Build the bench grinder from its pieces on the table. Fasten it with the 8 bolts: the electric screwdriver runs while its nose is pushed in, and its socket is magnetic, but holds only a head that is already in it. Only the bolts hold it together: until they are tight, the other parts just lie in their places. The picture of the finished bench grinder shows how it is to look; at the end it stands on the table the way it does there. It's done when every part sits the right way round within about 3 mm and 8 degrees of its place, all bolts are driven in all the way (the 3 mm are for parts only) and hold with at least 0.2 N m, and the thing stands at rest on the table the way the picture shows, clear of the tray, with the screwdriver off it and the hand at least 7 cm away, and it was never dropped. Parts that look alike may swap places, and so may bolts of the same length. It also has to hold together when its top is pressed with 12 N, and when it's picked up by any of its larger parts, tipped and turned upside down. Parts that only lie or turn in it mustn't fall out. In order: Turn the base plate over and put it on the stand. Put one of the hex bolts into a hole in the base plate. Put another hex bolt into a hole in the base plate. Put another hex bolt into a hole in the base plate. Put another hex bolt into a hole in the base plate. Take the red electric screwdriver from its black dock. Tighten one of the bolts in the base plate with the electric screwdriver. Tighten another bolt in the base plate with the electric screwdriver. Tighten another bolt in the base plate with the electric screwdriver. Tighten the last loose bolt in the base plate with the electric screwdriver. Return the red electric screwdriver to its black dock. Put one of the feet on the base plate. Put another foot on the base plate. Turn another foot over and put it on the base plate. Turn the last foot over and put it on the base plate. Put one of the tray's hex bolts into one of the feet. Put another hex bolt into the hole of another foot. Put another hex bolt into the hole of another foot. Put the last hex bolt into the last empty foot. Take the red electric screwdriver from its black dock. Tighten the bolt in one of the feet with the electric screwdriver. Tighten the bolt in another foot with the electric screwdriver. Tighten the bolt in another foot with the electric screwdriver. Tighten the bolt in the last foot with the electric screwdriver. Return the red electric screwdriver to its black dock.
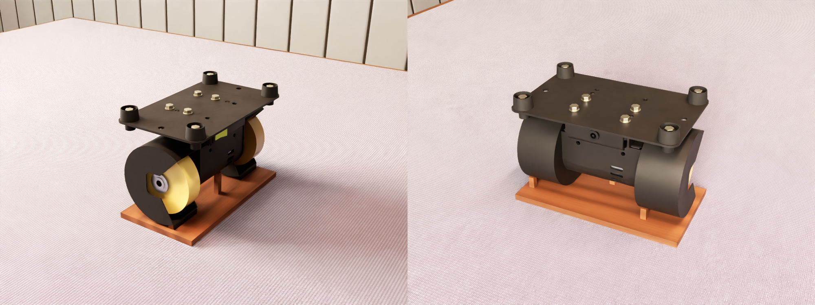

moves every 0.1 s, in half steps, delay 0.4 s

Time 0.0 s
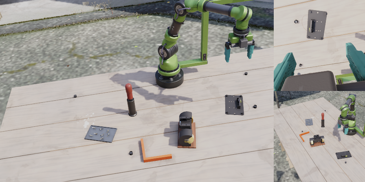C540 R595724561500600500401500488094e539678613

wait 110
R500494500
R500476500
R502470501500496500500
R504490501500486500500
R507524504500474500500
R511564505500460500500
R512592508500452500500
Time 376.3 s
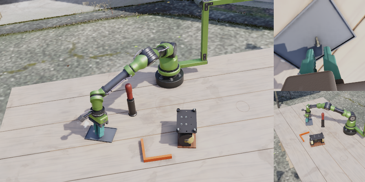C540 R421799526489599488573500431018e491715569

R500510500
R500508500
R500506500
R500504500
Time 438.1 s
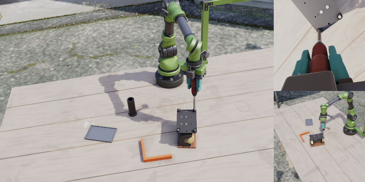C540 R541743536501600499417502555035e523675612

R500502500
R501506498
hold
R500506500
R497508503
R496508505
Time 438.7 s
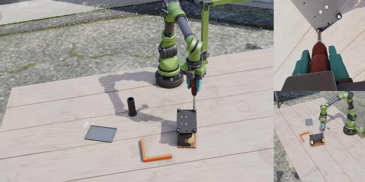C540 R541743536501600499417501556035e523675611

R494506506
R494506506
R494508506
hold
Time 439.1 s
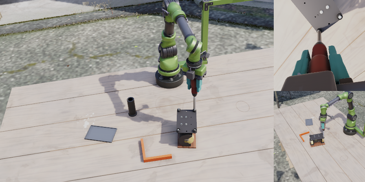C540 R541744536501600499417502555035e523675611

hold
R498510501
hold
R500508500
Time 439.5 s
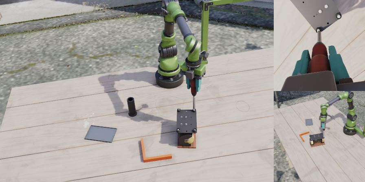C540 R541744537502600499417502555035e523675612

R501508498
R501508498
hold
R500508500
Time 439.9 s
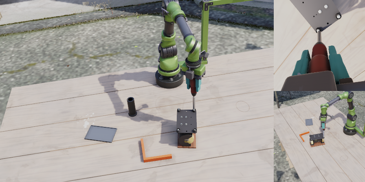C540 R541744537502600499417502555035e523675613

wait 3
R498508499
hold
hold
R499508498
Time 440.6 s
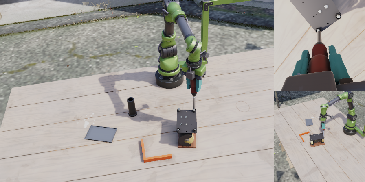C540 R541744536501600500417501555035e523675612

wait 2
R500508500
R502508501
hold
R501508502
hold
R501508504
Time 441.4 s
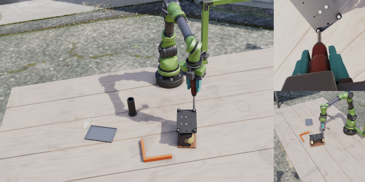C540 R541744536501600500417501556035e523675611

R499508504
R497508503
R496510501
hold
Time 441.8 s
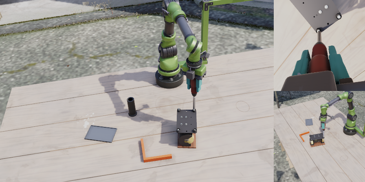C540 R541744536500600499417501556035e523675612

R496508499
hold
R500508500
hold
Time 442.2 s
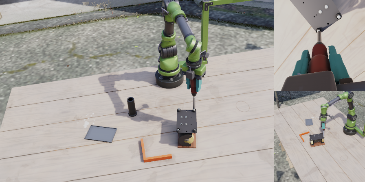C540 R541744536501600499417502555035e523675612

R500510500
hold
hold
R499508502
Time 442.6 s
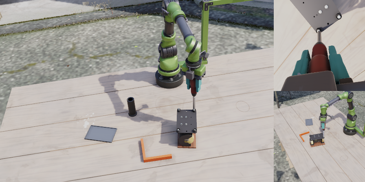C540 R541744536501600499417502556035e523675612

hold
hold
hold
hold
hold
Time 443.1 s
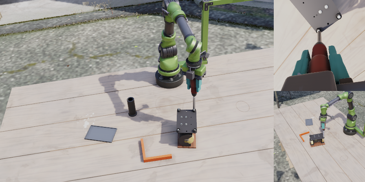C540 R541744536501600499417501556035e523675612

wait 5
R500508500
R501508498
hold
hold
hold
R499508502
hold
